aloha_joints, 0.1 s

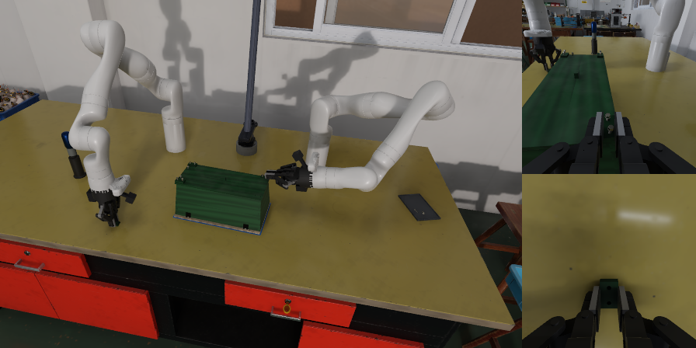R joints -7 49 -9 88 11 44 -91, 592 -339 27, 1 0 -100, 99 11 1, 17. L joints -52 68 -48 112 -30 55 136, 394 174 161, -16 -96 -21, -99 16 4, 11. Camera 1310 262 809, -81 -11 -58, -17 98 5
[-0.899, 1.189, -0.839, 1.961, -0.521, 0.952, 2.373, 0.13, -0.115, 0.859, -0.165, 1.534, 0.183, 0.761, -1.588, 0.20]

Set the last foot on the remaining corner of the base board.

[-0.902, 1.164, -0.846, 1.956, -0.531, 0.979, 2.340, 0.13, -0.121, 0.840, -0.171, 1.525, 0.171, 0.792, -1.584, 0.00]
